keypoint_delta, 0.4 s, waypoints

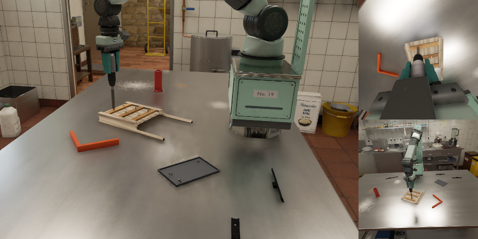R -247 272 1203, 1 100 0, 53 0 85, 34. Camera 469, 1 36 93, 100 -3 0

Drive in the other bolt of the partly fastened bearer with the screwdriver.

R500507500517499530481499471
